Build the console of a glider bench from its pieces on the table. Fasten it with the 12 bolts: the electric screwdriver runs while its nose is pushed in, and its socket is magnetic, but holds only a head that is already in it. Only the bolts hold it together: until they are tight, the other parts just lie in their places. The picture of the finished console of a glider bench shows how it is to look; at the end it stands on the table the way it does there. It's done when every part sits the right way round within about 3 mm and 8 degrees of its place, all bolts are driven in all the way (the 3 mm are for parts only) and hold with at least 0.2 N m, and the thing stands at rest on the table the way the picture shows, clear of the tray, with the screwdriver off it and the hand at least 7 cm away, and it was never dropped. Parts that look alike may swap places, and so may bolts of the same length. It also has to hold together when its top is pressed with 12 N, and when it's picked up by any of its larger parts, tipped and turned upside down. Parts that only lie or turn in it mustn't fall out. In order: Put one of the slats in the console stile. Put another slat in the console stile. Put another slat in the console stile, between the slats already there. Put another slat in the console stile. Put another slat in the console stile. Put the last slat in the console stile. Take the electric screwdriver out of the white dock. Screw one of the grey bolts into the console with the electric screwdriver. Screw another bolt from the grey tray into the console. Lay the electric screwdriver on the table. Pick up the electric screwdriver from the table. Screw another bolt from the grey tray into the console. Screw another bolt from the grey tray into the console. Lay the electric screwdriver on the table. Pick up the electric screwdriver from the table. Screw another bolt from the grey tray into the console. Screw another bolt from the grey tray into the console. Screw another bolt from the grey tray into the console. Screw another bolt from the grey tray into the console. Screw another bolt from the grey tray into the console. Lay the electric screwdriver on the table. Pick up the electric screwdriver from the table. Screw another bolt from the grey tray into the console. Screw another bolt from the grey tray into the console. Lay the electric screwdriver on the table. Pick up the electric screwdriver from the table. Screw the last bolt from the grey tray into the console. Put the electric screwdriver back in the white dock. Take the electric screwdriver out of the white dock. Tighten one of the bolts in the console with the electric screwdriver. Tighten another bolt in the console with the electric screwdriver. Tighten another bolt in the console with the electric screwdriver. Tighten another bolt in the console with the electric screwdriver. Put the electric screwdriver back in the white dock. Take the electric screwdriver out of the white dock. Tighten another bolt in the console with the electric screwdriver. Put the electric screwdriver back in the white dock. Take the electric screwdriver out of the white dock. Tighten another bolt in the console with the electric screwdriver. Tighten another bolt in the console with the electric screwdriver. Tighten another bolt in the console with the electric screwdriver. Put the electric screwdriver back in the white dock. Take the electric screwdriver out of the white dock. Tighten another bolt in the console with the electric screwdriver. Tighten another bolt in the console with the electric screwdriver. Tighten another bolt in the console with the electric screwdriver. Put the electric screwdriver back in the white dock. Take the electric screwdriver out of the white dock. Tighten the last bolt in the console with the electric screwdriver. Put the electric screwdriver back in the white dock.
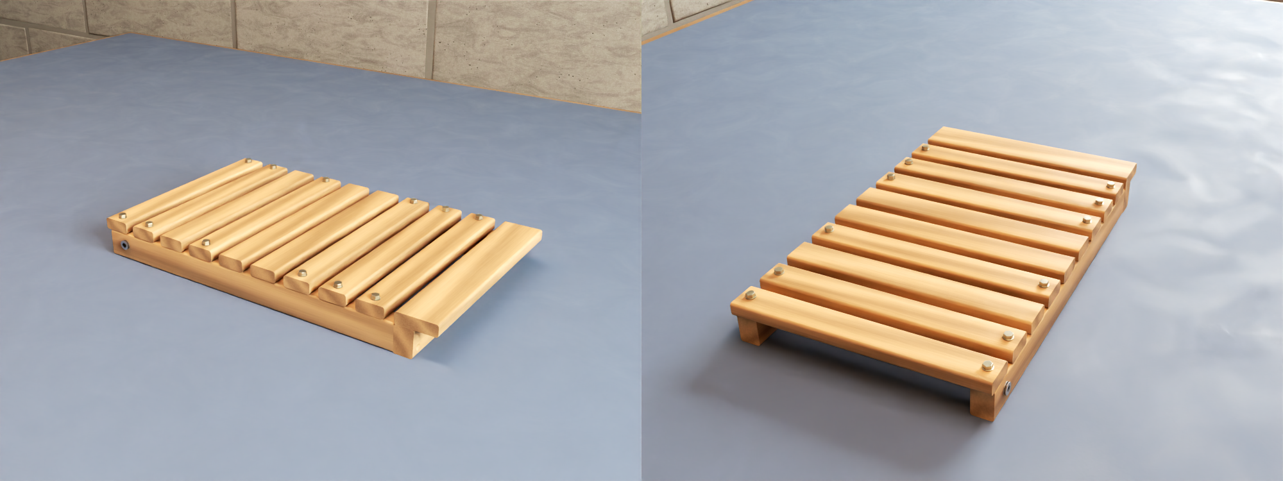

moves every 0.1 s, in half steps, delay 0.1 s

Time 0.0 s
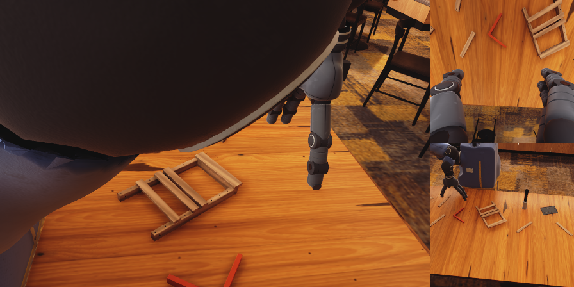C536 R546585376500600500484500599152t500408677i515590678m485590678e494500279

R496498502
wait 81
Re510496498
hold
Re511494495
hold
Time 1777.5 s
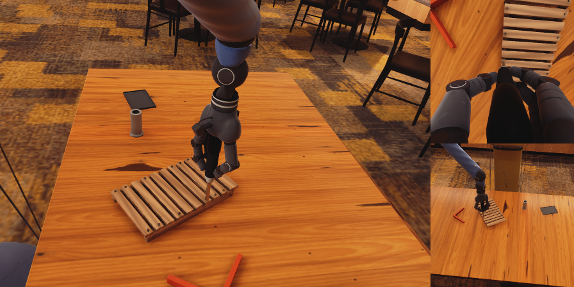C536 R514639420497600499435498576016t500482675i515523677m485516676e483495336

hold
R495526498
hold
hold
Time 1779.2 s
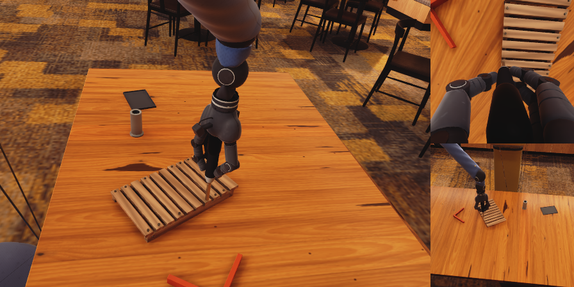C536 R514639420497600500435498576015t500482674i515523677m485516676e483495335

hold
hold
R495524498
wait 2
Re429778415
hold
R497524488
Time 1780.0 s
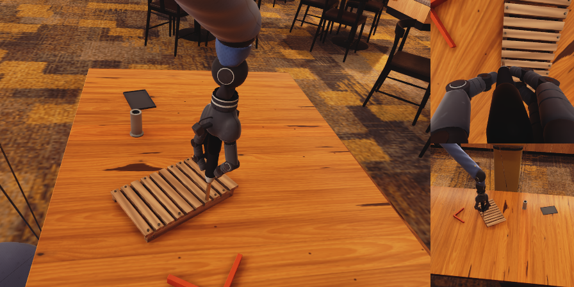C536 R514639421497600499435499576015t500480675i515522677m485514676e482501334

Rm500491496
hold
hold
hold
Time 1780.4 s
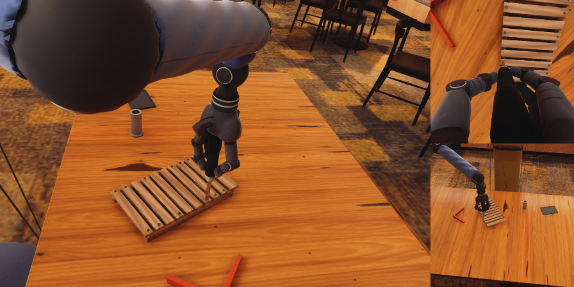C536 R515639420497600500435498576015t500482674i515524677m485516676e475528326

hold
hold
hold
hold
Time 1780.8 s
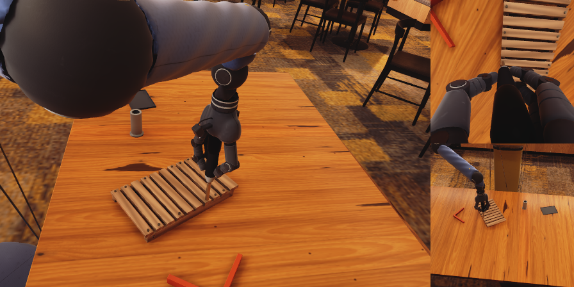C536 R515639420497600501435497576015t500482674i515524677m485516676e475528324

hold
hold
hold
hold
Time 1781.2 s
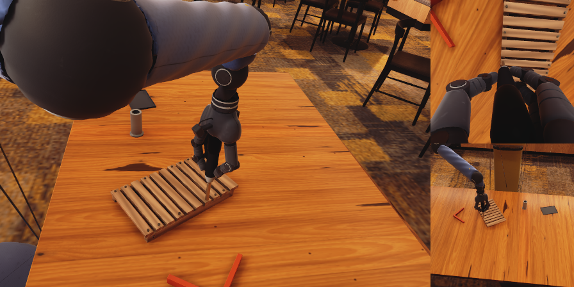C536 R515639420497600501435497576015t500482674i515524677m485516676e475528324

hold
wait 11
R494520496
R494504496e506484504
R491494493500500496500e509458490
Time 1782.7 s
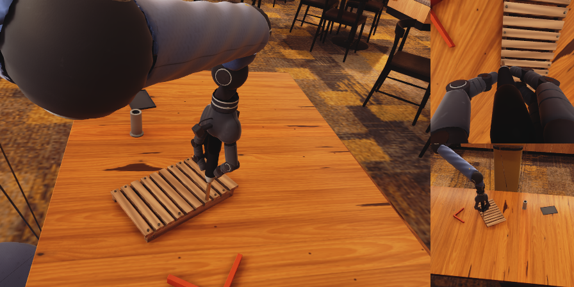C536 R514639420497600501435497576016t500482674i515524677m485516676e475526324

R480494484508500483500e490454446
R468498475518500475500e464476405
R461502469522500471500
R463506468524500470500i500482494
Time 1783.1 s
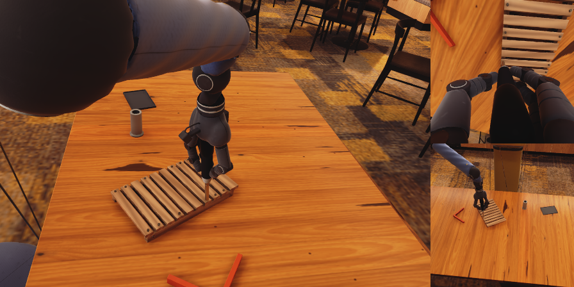C536 R510638416513598513435498576016t500482675i515524678m485516676e468521306

R464510472525500472500
R468510477521500474500
R477506482516500480500
R487496490509500490500
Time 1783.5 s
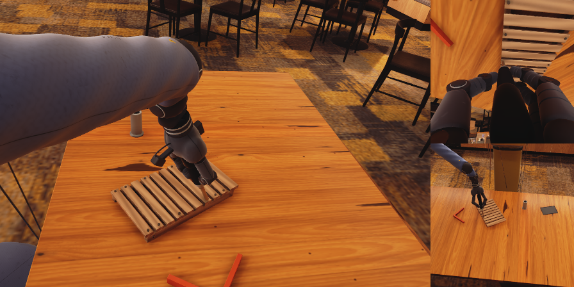C536 R504640411531591528435499576016t500482675i515524678m485516676e454526286

R499482503500500500500
R502474510491500508500
R489478511482502510500e543476545
R475484508477504508500
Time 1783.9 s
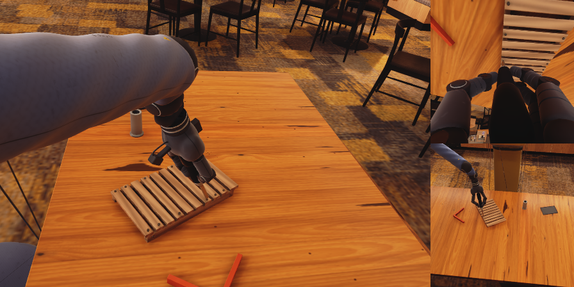C536 R503637412528593524435500576016t500482675i515524678m485516676e457523290

R465486510473504507500
R461486510469504509500
R459490511467504510500e564478605
R460492513465504510500e567462617
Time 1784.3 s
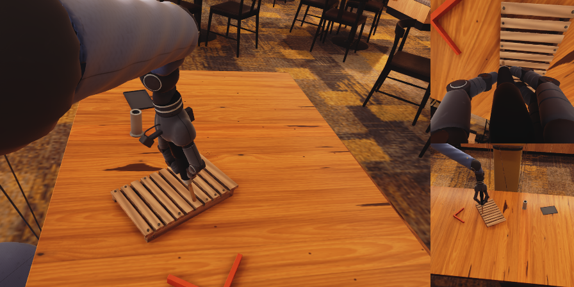C536 R496635412523597503437512576016t500482675i515524678m485516676e469520307

R460494513465504510500e567450628
R463496511469504509500e556450622
R473500507475502506500e539466596
R483498505483502505500e524476566
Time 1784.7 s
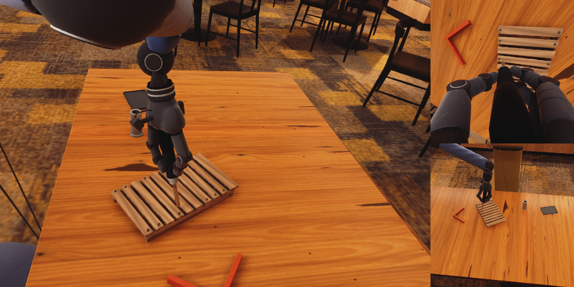C536 R489636414517597484437523574015t500482675i515524678m485516676e479512327

hold
hold
hold
R496496502
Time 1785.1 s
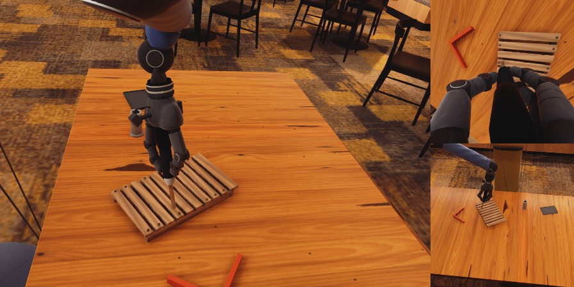C536 R487636414516597479437526573015t500482675i515524678m485516676e482509335

Rt500518492
hold
hold
hold
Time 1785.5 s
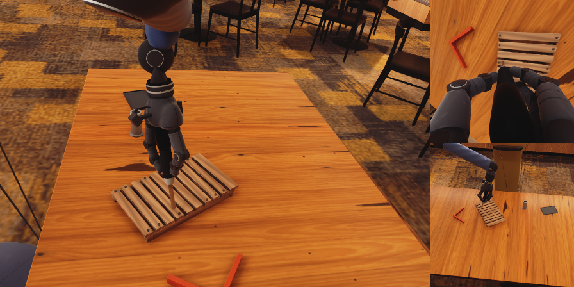C536 R487636414515597479437526573015t500482675i515524678m485516676e482509336

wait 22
Rm500490496
R500496500
R506496498e500488496
R510496493e500476496
R512496493502498499500e501474491
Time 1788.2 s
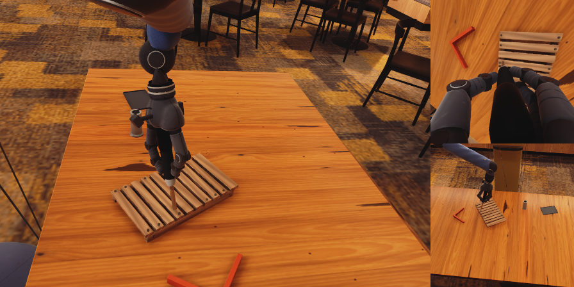C536 R489636413516596479437526573015t500482675i515524678m485516676e482508336

R508496492
Re499492492
R501492502
hold
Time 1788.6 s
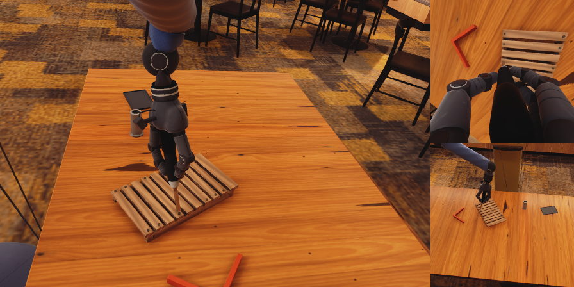C536 R491636412516597480437526573015t500482675i515524678m485516676e483503335

hold
hold
hold
R496498502e499496498
R494500502e502488504
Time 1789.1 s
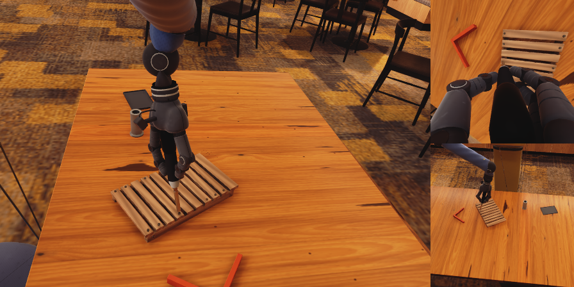C536 R491636412516597480437526573015t500482675i515524678m485516676e483503335

R494502502e503484507
R498502501e503484507
R502498499
R502500495
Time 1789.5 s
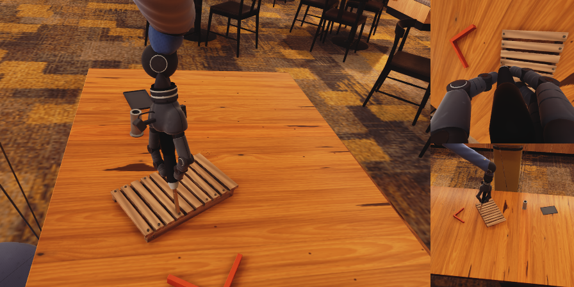C536 R490637412516597480437526573015t500482675i515524678m485516676e483500338

R501500493
R504500494
hold
R501498497
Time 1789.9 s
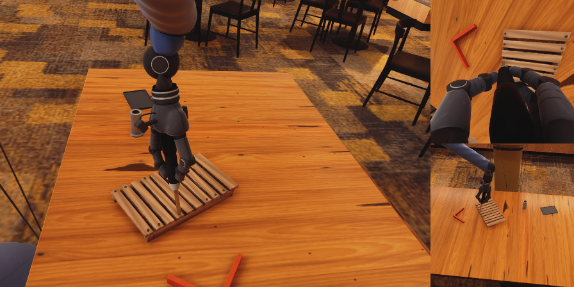C536 R491637411516597480437526573015t500482675i515524678m485516676e483499337

R508498488508502508500
R518496477520502517500
R523494468527500523500
R525496466527500523500e455522389
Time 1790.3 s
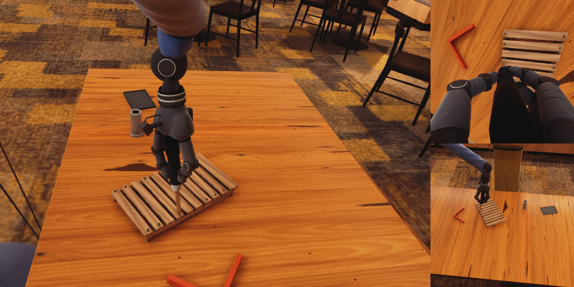C536 R494637408507599489436513575015t500482675i515524678m485516676e478500320

R517498478520500516500
R503500492509500507500
hold
R496500506
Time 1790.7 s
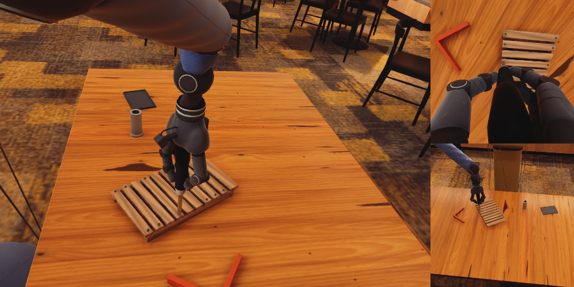C536 R497637404498600501435498576015t500482675i515524678m485516676e474502311

hold
hold
hold
hold
